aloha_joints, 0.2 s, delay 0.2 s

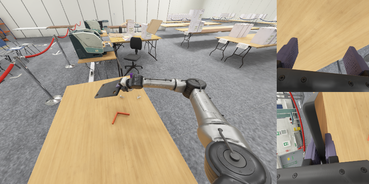R joints 68 73 -69 103 52 -37 -71, 620 -432 1124, 86 12 -49, -42 -37 -83, 13. L joints -26 61 11 143 61 -100 42, 251 370 945, 0 0 -100, 0 100 0, 94. Torso joints 387. Base. Head -56 42. Camera 206 -69 1544, 42 -62 -67, -83 -56 0
[-0.451, 1.072, 0.189, 2.504, 1.061, -1.751, 0.725, 1.00, 1.195, 1.274, -1.210, 1.801, 0.916, -0.643, -1.235, 0.14, 0.387, 0.000, 0.000, 0.000, -0.979, 0.729]

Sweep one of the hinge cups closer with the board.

[-0.448, 1.072, 0.185, 2.503, 1.061, -1.752, 0.726, 1.00, 1.224, 1.287, -1.188, 1.723, 1.005, -0.846, -1.145, 0.00, 0.387, 0.000, 0.000, 0.000, -0.979, 0.730]
